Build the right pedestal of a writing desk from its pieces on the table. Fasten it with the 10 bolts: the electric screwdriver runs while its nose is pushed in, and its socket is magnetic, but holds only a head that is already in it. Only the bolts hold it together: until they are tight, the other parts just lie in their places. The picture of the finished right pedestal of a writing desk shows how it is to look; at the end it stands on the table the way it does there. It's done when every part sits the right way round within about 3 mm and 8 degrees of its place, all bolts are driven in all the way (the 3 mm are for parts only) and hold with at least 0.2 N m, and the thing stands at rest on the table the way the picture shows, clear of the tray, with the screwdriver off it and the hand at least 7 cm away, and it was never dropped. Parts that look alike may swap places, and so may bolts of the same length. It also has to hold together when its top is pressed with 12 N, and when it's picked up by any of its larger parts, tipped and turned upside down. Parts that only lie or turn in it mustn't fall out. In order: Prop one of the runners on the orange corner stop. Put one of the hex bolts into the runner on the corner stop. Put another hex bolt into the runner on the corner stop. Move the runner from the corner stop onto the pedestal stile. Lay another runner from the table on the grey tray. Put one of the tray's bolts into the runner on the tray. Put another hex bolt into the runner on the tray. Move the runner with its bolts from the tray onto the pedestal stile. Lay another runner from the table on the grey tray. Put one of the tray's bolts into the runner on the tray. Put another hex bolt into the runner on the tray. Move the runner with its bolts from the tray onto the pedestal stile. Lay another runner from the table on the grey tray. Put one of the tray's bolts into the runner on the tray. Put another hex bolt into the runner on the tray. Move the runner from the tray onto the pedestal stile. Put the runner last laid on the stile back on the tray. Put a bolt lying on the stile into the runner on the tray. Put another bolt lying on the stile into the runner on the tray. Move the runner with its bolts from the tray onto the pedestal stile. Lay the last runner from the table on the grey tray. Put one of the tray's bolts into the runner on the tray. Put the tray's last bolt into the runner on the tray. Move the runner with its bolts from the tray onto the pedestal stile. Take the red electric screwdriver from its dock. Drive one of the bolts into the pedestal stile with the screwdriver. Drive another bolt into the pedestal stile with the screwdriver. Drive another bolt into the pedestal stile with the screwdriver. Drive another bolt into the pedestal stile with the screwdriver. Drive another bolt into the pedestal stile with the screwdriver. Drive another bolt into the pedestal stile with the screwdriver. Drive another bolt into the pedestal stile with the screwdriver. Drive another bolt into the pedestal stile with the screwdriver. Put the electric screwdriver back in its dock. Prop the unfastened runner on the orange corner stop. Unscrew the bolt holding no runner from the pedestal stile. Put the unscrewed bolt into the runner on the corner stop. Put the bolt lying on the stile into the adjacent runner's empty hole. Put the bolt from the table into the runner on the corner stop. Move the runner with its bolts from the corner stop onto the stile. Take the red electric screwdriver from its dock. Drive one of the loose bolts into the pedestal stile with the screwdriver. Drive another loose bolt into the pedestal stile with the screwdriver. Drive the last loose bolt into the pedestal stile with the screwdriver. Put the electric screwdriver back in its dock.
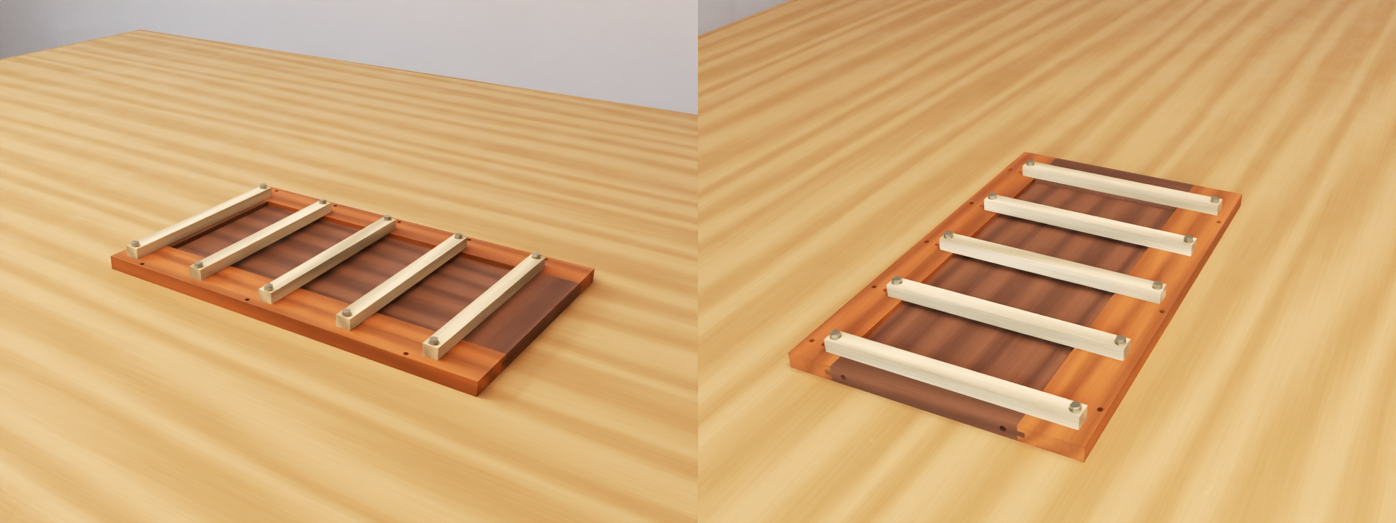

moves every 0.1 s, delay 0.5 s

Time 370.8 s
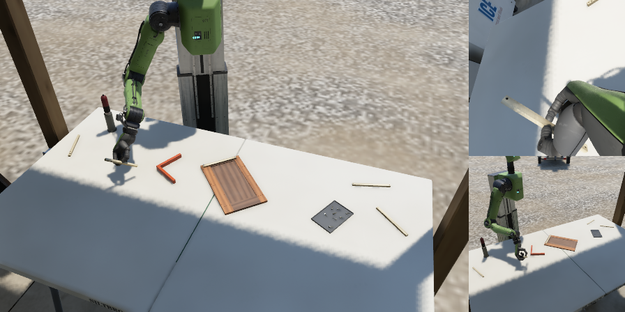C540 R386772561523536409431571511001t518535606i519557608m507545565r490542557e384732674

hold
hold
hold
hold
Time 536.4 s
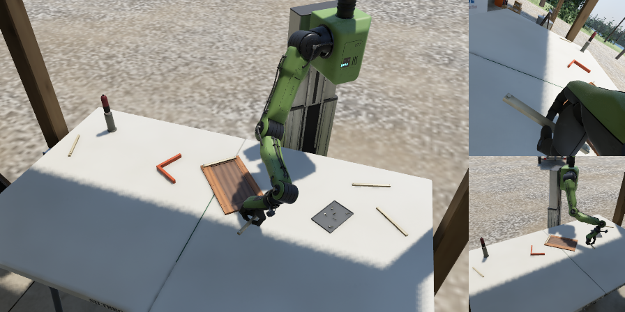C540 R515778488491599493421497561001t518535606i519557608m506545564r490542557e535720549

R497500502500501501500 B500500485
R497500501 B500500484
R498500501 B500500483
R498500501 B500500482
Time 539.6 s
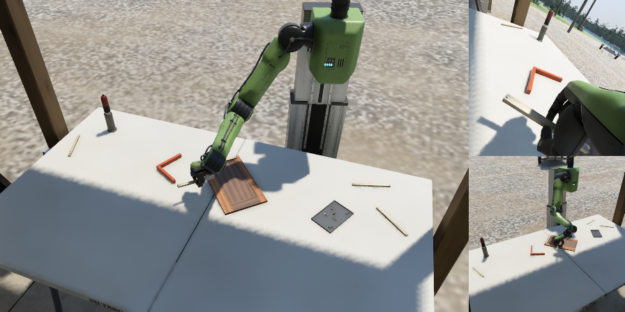C540 R462779542487599500458495591001t518535606i519557608m506545564r490542557e508720586

R503500497499499500500 B500500498
R502500497
R502500498t500504498
R502499498500500499500
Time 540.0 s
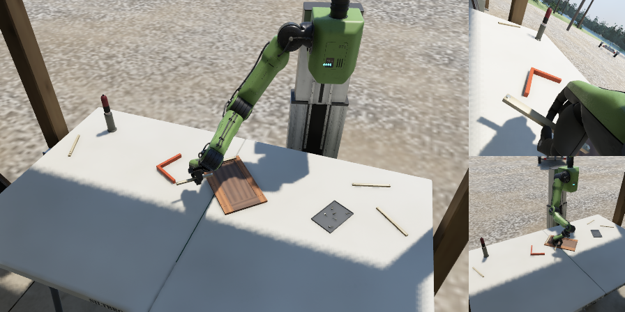C540 R461778545488599500459496591001t518535606i519557608m506545564r490542557e508720588

R502499498
hold
hold
R500500500
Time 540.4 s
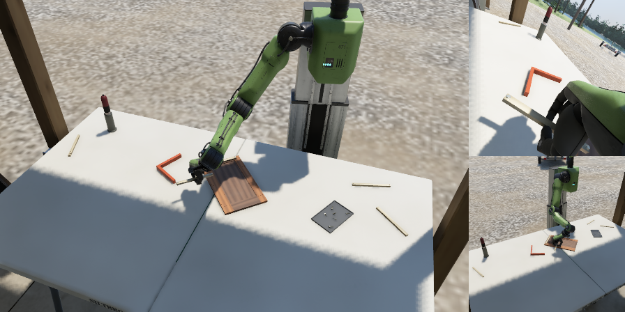C540 R462778544489599498459497591001t518535606i519557608m506545564r490542557e508720589

hold
hold
hold
hold
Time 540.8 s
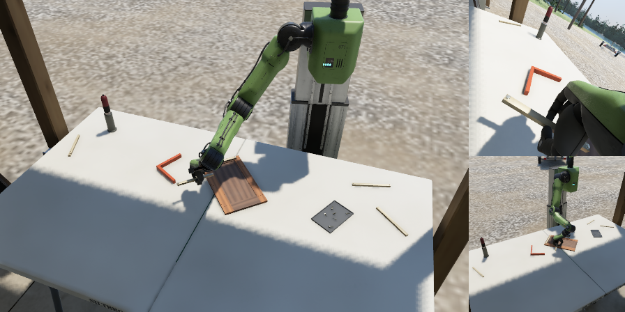C540 R462778544489599499458497591001t518535606i519557608m506545564r490542557e508720588

R500497500
R500491500e500492500
R500484500e500482500
R500477500e501475500
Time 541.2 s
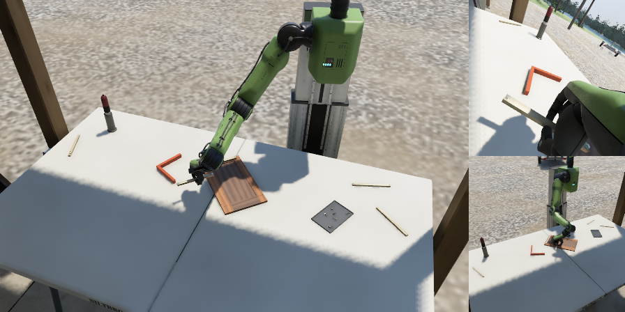C540 R462778544489599499458497591001t518535606i519557608m506545564r490542557e508720588

R501473501e500472500
R501470501e500469500
R500470501e501467500
R500472501e502466500
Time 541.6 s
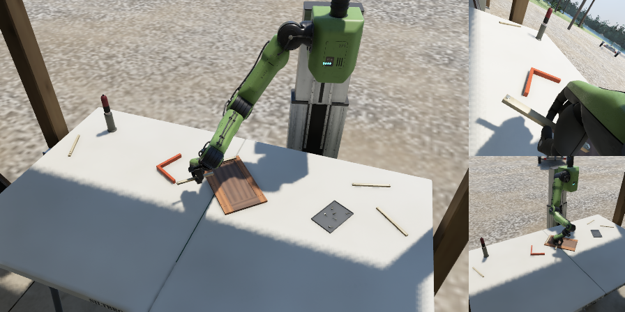C540 R462774544489599499458497591001t518535606i519557608m506545564r490542557e508716588

R500477500e502468499
R500484501e503473499
R500492501t501503499e503482500
hold
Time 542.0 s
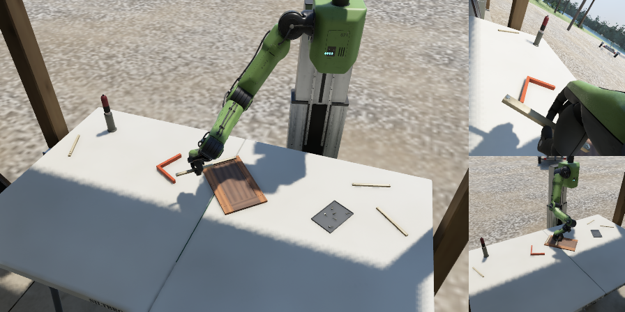C540 R462762544489599499458496591001t518535606i519557608m506545564r490542557e507706588

R501500500
hold
hold
hold
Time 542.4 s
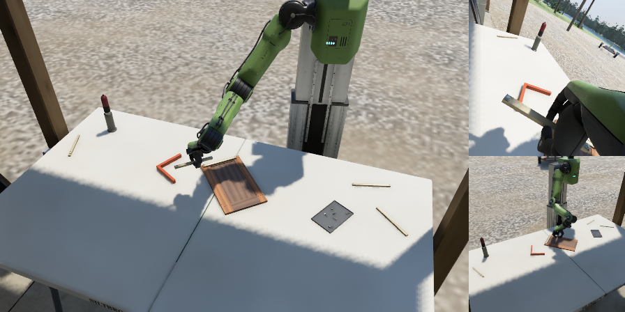C540 R462754544489599499458497591001t518535606i519557608m506545564r490542557e508696588

hold
R501500500
R503503502
R506507505501501499500
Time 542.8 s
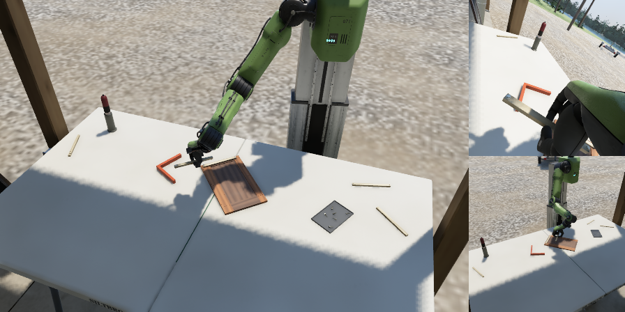C540 R462755544489599499458497591001t518535606i519557608m506545564r490542557e508696588

R508510507
R509512509502501499500
R511514511502501499500
R513516513502501499500
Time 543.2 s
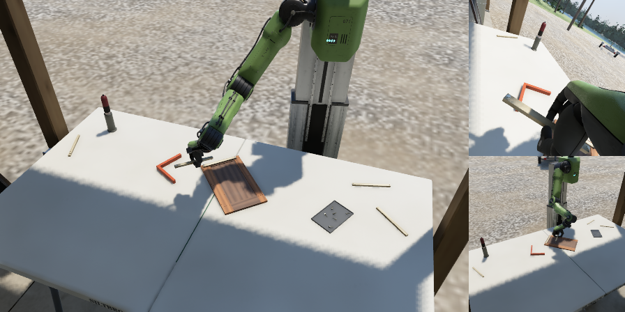C540 R463755544489599499458497591001t518535606i519557608m506545564r490542557e508697588

R514518515502501499500
R515519515502501499500
R515519515502501499500
R515519515502501499500
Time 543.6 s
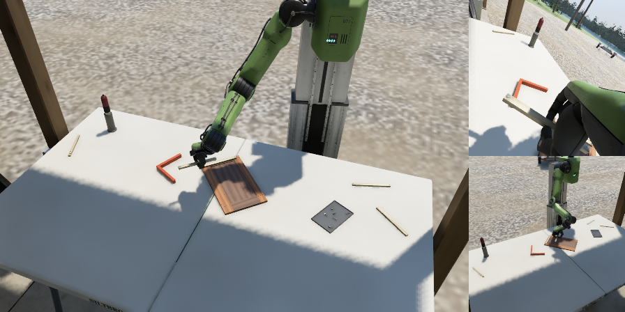C540 R467760548491600501460495591001t518535606i519557608m506545564r490542557e510699590

R516519515501502499500
R516519516501501499500
R515518515501501499500
R515519515501501499500
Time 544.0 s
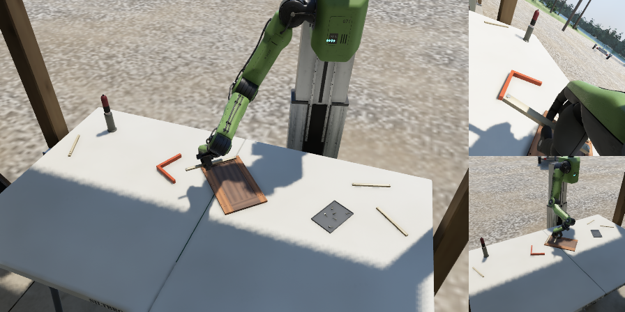C540 R473769555493600505461493592001t518535606i519557608m506545564r490542557e514702595

R515520516501501499500
R516520517500501499500
R515518515500501499500
R514515514500501499500
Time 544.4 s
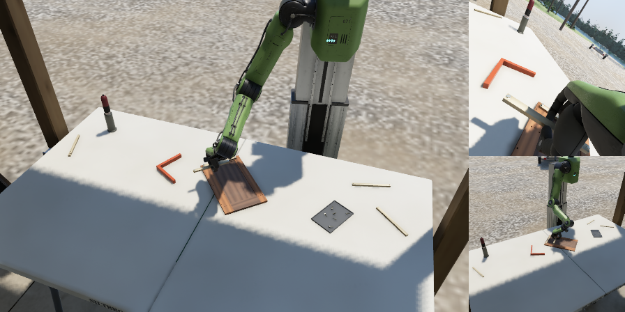C540 R479776561494600506462492592001t518535606i519557608m506545564r490542557e517704598

R512513512500501499500
R510511509
R508509507
R506506505
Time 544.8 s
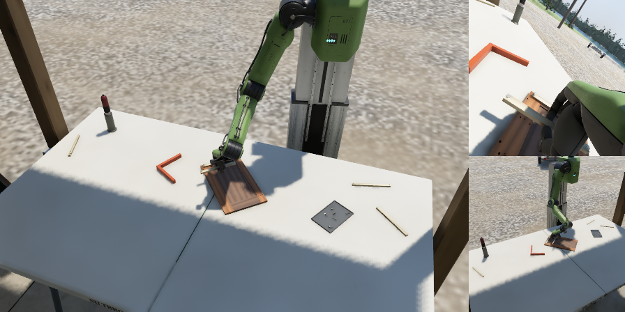C540 R486785569496600507464492593001t518535606i519557608m506545564r490542557e522707604

R503503502500500500500
R501501500
hold
hold
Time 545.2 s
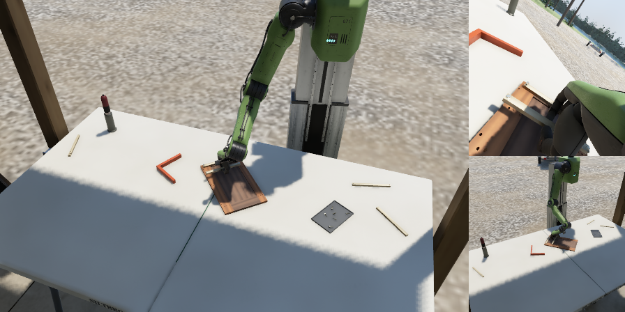C540 R491790573497600507465493593001t518535606i519557608m506545564r490542557e525709607

hold
hold
hold
hold
